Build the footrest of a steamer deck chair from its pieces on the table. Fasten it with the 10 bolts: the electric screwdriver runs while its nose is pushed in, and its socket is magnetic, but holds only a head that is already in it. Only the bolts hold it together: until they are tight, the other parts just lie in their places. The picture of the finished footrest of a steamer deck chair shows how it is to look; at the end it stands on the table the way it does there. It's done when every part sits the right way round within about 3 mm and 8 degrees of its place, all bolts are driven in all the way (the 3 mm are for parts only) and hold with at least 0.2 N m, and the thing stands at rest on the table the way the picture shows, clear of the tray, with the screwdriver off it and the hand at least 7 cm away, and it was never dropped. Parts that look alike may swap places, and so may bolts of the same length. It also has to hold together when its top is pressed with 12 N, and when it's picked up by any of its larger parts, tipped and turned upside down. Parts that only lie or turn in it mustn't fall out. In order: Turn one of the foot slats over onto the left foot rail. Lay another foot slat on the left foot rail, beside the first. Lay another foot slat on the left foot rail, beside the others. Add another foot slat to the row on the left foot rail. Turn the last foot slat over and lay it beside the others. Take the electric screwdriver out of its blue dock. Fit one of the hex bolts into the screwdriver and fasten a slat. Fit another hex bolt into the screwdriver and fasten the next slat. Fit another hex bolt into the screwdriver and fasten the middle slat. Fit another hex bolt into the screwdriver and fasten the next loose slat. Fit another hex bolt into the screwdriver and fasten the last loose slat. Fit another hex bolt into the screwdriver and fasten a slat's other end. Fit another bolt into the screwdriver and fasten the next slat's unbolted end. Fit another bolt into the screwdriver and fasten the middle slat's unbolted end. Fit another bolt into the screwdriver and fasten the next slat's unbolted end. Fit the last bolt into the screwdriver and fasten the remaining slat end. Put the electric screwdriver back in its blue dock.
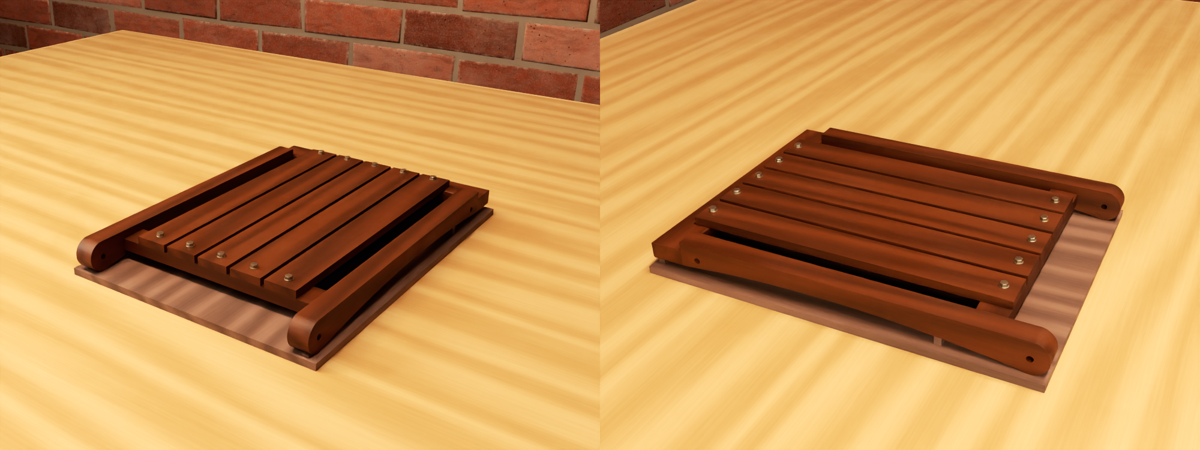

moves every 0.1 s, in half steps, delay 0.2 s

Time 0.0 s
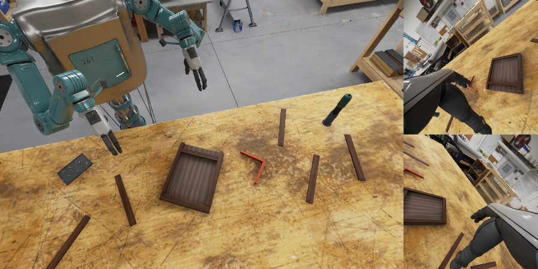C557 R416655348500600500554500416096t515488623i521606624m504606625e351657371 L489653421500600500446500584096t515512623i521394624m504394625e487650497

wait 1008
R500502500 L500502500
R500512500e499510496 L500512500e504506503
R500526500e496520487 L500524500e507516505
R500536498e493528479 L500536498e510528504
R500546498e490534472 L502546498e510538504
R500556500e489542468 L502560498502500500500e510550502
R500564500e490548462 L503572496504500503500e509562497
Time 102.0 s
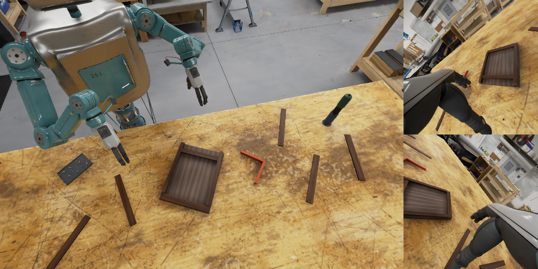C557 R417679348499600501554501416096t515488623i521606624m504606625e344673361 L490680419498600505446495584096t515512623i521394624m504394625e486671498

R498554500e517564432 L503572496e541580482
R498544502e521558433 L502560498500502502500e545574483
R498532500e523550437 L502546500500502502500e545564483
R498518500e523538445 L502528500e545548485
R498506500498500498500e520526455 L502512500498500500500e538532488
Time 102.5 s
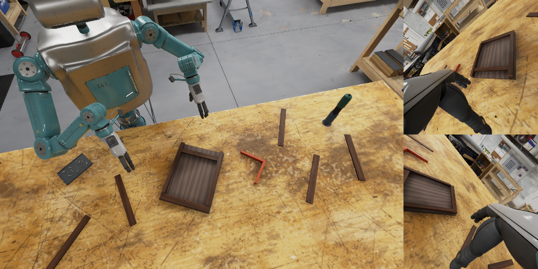C557 R417693348499600501554501416096t515488623i521606624m504606625e342682354 L490698418495599509446490584096t515512623i521394624m504394625e486685497

Re515516468 L502502502e530518491
hold
hold
hold
hold
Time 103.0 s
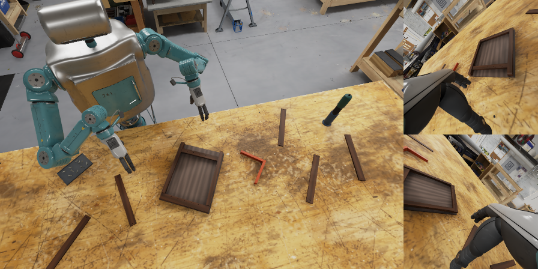C557 R416694348500600500554500416096t515488623i521606624m504606625e345685348 L491700418495600508446490584096t515512623i521394624m504394625e491689495

hold
hold
hold
hold
hold
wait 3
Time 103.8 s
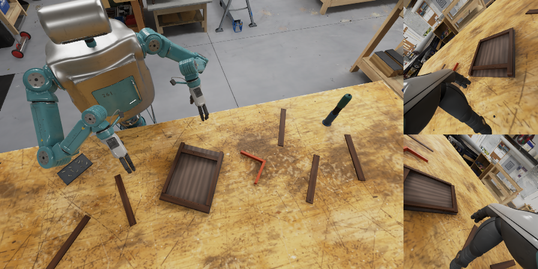C557 R416694348500600500554500416096t515488623i521606624m504606625e345685348 L491701418495600508446490584096t515512623i521394624m504394625e491689495

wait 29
Ri498500500m500487500
Ri496500500m500461491
Ri495500500m501444468
Rm502456454
Ri498500500m502479461
hold
hold
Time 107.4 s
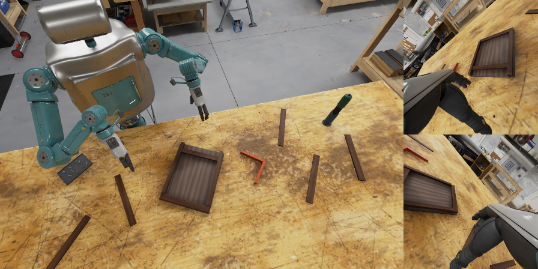C557 R416694348500600500554500416072t515488623i516604624m505546586e345685348 L491701418495600508446490584096t515512623i521394624m504394625e491689495

hold
hold
Li499500500m500505500
Li497500500m500529496
Li496500500m501553477
Li495500500m502551460
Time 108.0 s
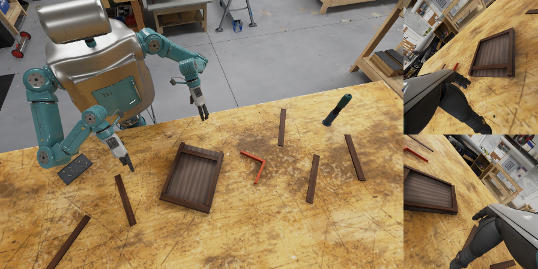C557 R416695348500600500554500416072t515488623i515606624m506543575e345685348 L491701418495600508446490584096t515512623i520394624m504405625e491689495

Lm501529456
Lm501510473
hold
Lm500501497
hold
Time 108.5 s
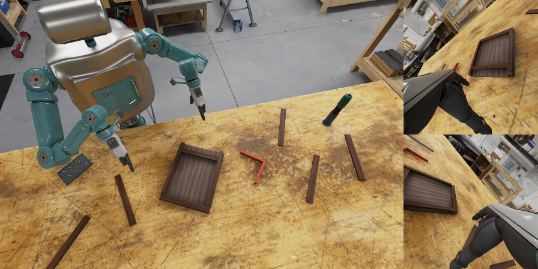C557 R416695348500600500554500416072t515488623i515606624m506543575e345685348 L491701418495600508446490584072t515512623i515395624m506456576e491689495

hold
R499502496500504500500e499492496
R500504490500512500500t500502501i500498501e496482487
R499506480500524502500t500508501i500492501e498462475
R497510469500534502500t500512501i500488501e500444465
R494516461498546502500t500513501i500489500e502432464
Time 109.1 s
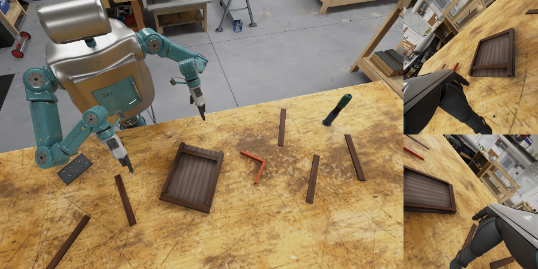C557 R416695346500600500546500411067t515490624i516601625m506543575e344681346 L491701418495600508446490584071t515512623i515395624m506457575e491689495

R493522454498554502500i500493498e507428467
R493524454496556499500i500492490e514434476
R493530456494556499500t500501497i500488482e517446483
R491534456494558497500t500505493i501490485e522460491
R491538458495558495500t500510485i501492492e523474498
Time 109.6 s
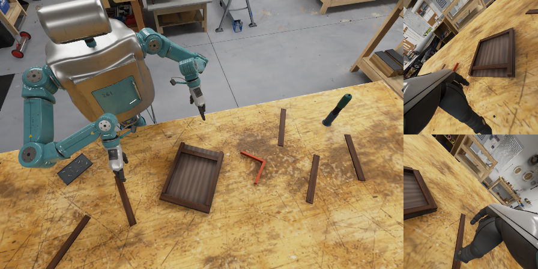C557 R414701335498600497501497400044t515504624i516581616m506543575e347664338 L491701418495600508446490584071t515512623i515395624m506457575e491689495

R490544462495558493500t500510484i500497498e522490502
R489548466495556493500t500510489i500497500e524500504
R489554468495556493500t500504501i501494498m500500499e523500506
R487558467495558491500t500511500i502487495m500500497e523496506
R485562467496556489500t501518495i503482492m500500497e521498506
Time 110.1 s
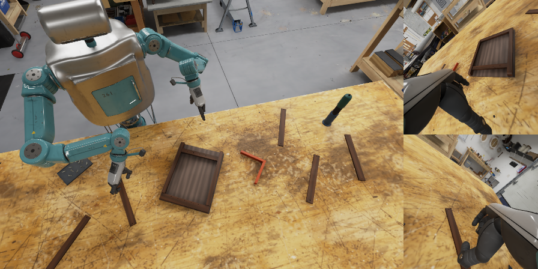C557 R412714324501600493450495414025t516518609i517572607m506543574e353661338 L491701418495600508446490584071t515512623i515395624m506457575e491689495

R487564469496554487500t501517493i502487495m500500497
R490564476496548489500t501493498i498512505m500500502e516528513
R491562482497538491500t500487501m500500502
R494550489497526493500m500500502
R495540493499516494500m500500501
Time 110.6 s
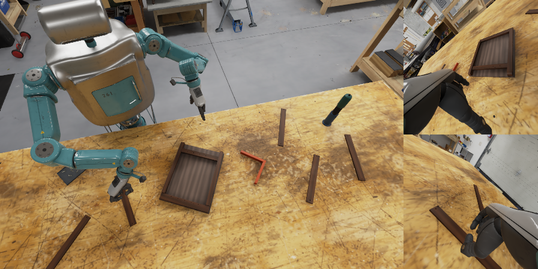C557 R409731317506599489416499446016t517525606i517569607m506543573e358666341 L491701418495600508446490584071t515512623i515395624m506457575e491689495

R498526498
R500516500500502500500
R500506500
R500502500
hold
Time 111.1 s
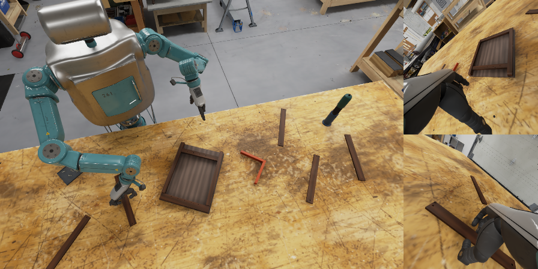C557 R408737316507599488412500452023t517520606i517573608m506543574e359669343 L491701418495600508446490584071t515512623i515395624m506457575e491689495

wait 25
R498500498
R497502495
R497504495
R496506497500502500500
R498508498
R500510498
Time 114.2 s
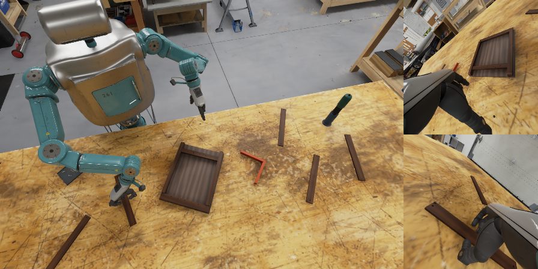C557 R407738315507599488412500452023t517520606i517573608m506543574e359670343 L491701418495600508446490584071t515512623i515395624m506457575e491689495

hold
hold
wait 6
R500502500
R500504500
R500506500
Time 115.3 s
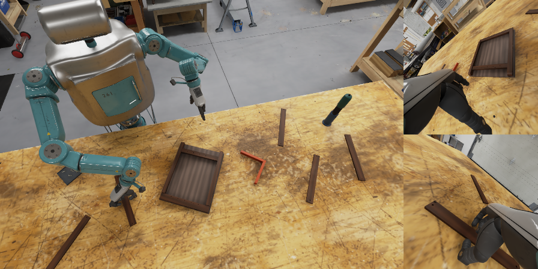C557 R407739315507599487412500453023t517520606i517573608m506543574e359670343 L491701418495600508446490584071t515512623i515395624m506457575e491689495

R500506500
R500506500
R500506500
R500500500
hold
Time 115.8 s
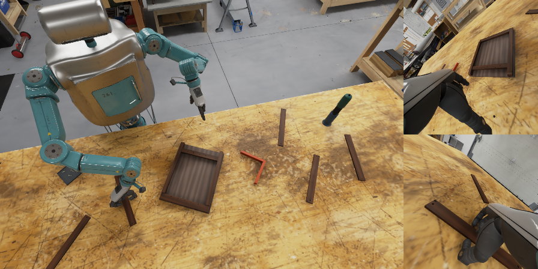C557 R407740315507599487412500453023t517520606i517573607m506543574e359671344 L491701418495600508446490584071t515512623i515395624m506457575e491689495

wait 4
Rt500501500i500499500
Rt501507500i501493500
Rt501511500i501489500
Rt500501500i500499500m500500499
Rt500499500i500501500m500500498
Rt500500499i500501499
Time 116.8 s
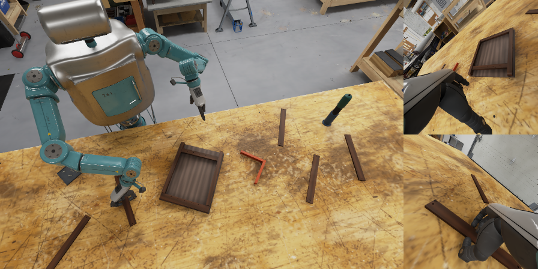C557 R407740315507599487412500453013t517527606i517567608m506543574e359671344 L491701418495600508446490584071t515512623i515395624m506457575e491689495

Rm500500498
Rt500501500i500499500
hold
Rt500501500m500500499
Ri500499500
hold
Rt500502500i500498499
Rt501504499i501496498m500500499
R500498500t501506498i501494498m500500497
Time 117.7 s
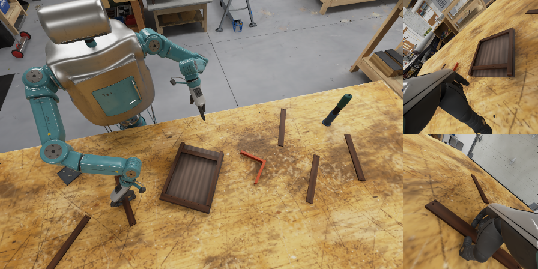C557 R407740315507599487412500453014t517526606i517567608m507543570e359671344 L491701418495600508446490584071t515512623i515395624m506457575e491689495

R500486500
R500474500t500506498i501494498m500500497
R500466500m500500497
R500466500m500500497
R500478500t500506498
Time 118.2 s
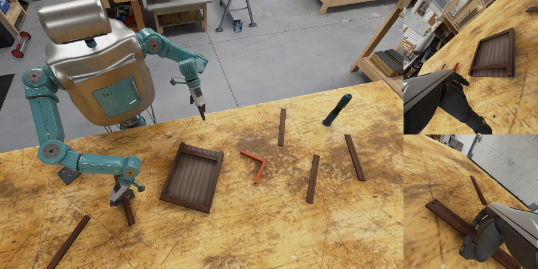C557 R407735315507599487412500453013t518527606i517567607m507544566e358669342 L491701418495600508446490584071t515512623i515395624m506457575e491689495

Rm500501498
hold
Rm500501499
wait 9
Ri501494498
hold
hold
hold
hold
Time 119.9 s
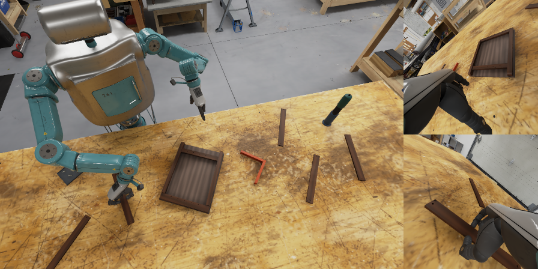C557 R407733315507599487412500453013t517527606i518567607m507545563e358668342 L491701418495600508446490584071t515512623i515395624m506457575e491689495

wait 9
Rt501507497
hold
hold
hold
hold
hold
hold
hold
hold
Rt500506497
hold
hold
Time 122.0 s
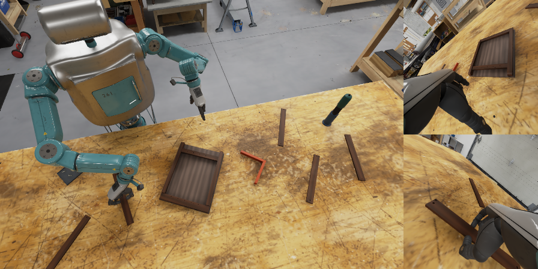C557 R407733315507599487412500453013t518527606i518567608m507545563e358668342 L491701418495600508446490584071t515512623i515395624m506457575e491689495

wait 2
R500496500500500498500 L497502495499498504500
R502492502501498494500 L492502489501496508500i500502501e508496489
R503486509505496485500 L482506475499492516500t500494502i500512502e515490480
R504480515508494475500 L472510461498484526500t500489501i500517499e519490469
R505474521512492465500 L462514445498478536500t500489501i500513497e519492457
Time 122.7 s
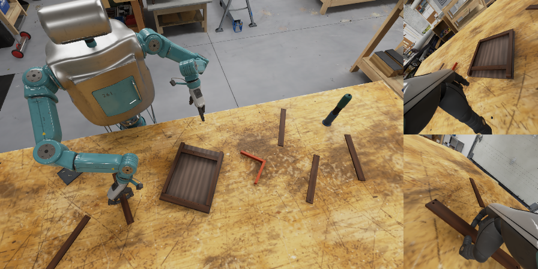C557 R408731316512599489413505452013t518527606i518567608m507545563e355667341 L489701415488599508444487582068t515511623i515399625m506457575e493689493

R508470524515492458500 L456514434499474544500t500490499i500510489e515496448
R510468526516490452500 L449514431498470546500t500491495i501511484e507504444
R511470530517488448500 L445512430496468548500t500489489i501510487e493518444
R511472530519488448500 L445508430496466548500t500488484i500503494
R512472528518488450500 L444504432496464548500t500490487i500503499
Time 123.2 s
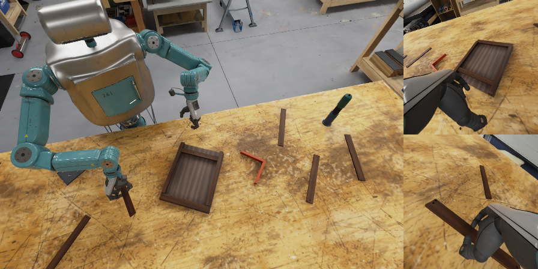C557 R412723323550587503427544448013t518527606i518567608m507545563e335666338 L475705398451587499435464567037t516492620i516423609m506457575e495689479

R512472526516488450500 L444502434496464546500t500496498i501504499
R512472528516488450500e427502514 L444500436497464544500t500493502i502512496m500500497
R512472528517488448500 L442496436495464542500t501484498i503518493
R516474529519488448500 L439496437495464540500t502478492i504519491m500500497
R516476529519488448500 L439494437495464542500t502485491i502510496m500500497
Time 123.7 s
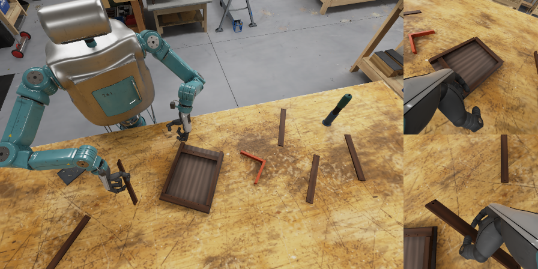C557 R416714331582554521461578451013t518528606i518567608m507545563e315668341 L458704380423559476437438547015t516477610i518436604m506457572e483700465

R516474527517490448500 L437492437495462544500t500511499i497484506m500500502
R516474529517490448500t500506498 L435490437493462541500i497481508m500500502
R517476531517488448500 L433490438494462539500i497485505e430530472
R519476530516488450500 L438492443494468536500m500500502e453518480
R520476528516488452500 L443496450495474528500e480506487
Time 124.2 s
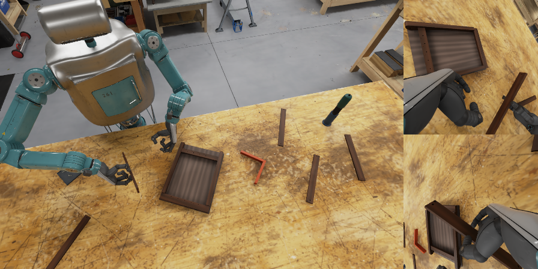C557 R421705340593507535507592462013t518528606i518567608m507545563e304672347 L441701362419527447452418531021t517478606i517428607m506457573e466709456

R520478526513492458500 L452500462497482518500e498496489
R521482522511494467500 L460504471498490510500e506494489
R517488517508496479500 L473504481e510492489
R512494512504498488500 L484504489e511494494
R507496507 L493502495
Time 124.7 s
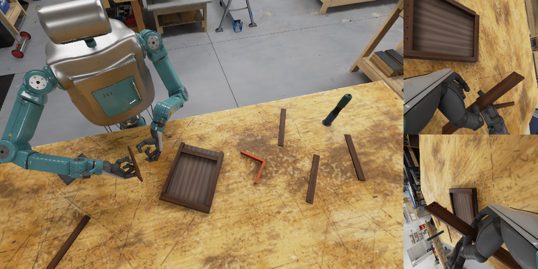C557 R426699346587473540540588474013t517528606i518567608m507545563e305681352 L429700352425514436462412526023t517479606i516426607m506457574e464708452

L496502497
hold
hold
hold
hold
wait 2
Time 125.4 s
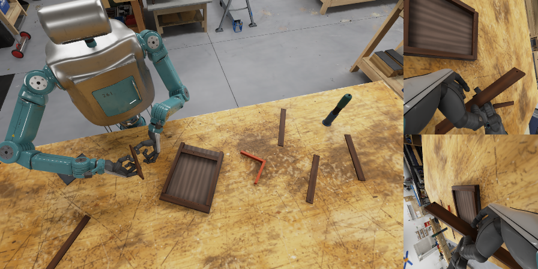C557 R427698347587471540542587474013t517528606i518567608m507545563e305682352 L428700351425514436461412527023t517479606i516426607m506457574e465708451

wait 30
L498500500498498500500
L490502496496496499500e500500502
L483504493496494497500e500500500
L482504489498494498500e501498494
L482502489
L487502490e499498492
L491502492
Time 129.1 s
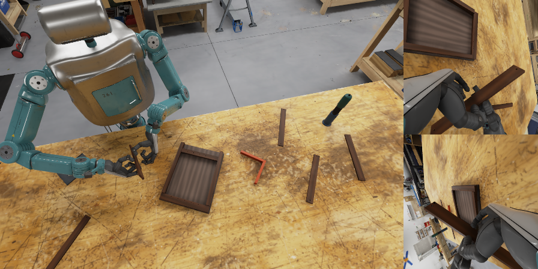C557 R427698347587471540542587474013t517528606i518567608m507545563e305682352 L424701350427513432459413527023t517479606i516426607m506457574e464708450

hold
hold
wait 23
Lt500498500i500501500
Lt501493500i501507500
Lt501490500i501509500
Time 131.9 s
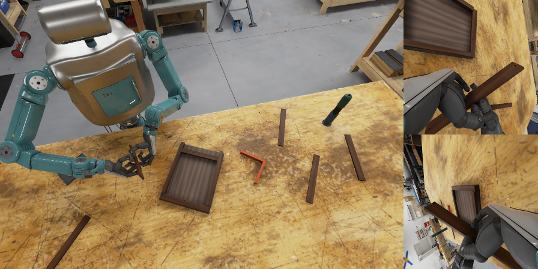C557 R427698347587471540542587474013t517528606i518567608m507545563e305682352 L423701348427513432459413527022t517479606i516427607m506457574e464707449

Lt500499500i500501500m500500499
Lm500500498
L500502500t500501499i500499499m500500497
Lt500499500i500501500
Li500501500m500500498
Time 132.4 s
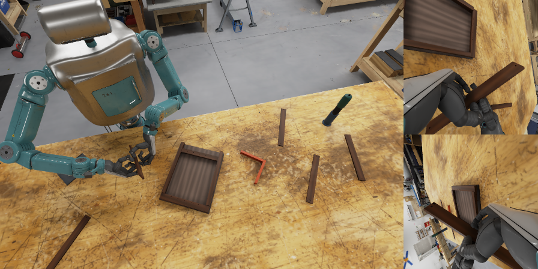C557 R427698347587471540542587474013t517528606i518567608m507545563e305682352 L423701348427513432459413527017t517475606i517430607m506457572e464707449

Rt501506498 Lt500499500
Li500501500
Lt500499500
hold
Lt500498500
Lt500497499i500502499
Lt500495499i500504499m500499498
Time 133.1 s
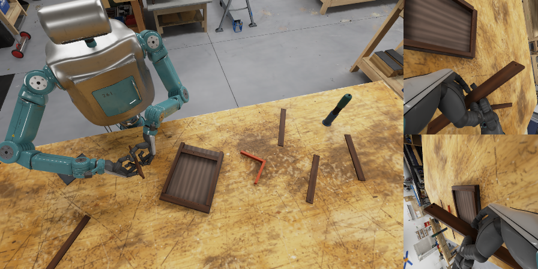C557 R427698347587471540542587474013t517528606i518567608m507545563e305682352 L423702348427513432459413527015t517475607i517432607m506457570e464707449

Lt501493498i501505498m500500497
hold
Lt501493498i501505499m500500497
Lm501500497
Lm501500497
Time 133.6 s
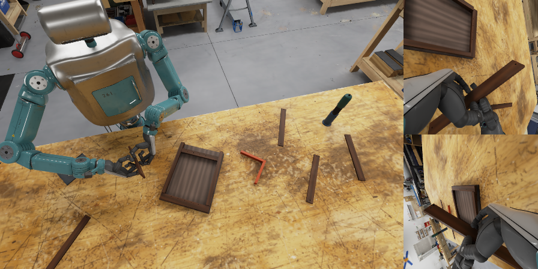C557 R427698347587471540542587474013t517528606i518567608m507545563e305682352 L423701348427513432459413527013t517473607i518434607m506457567e464707449

Lt500493497m500499498
Lm500499498
hold
Lm500499499
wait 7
Rt502506498
hold
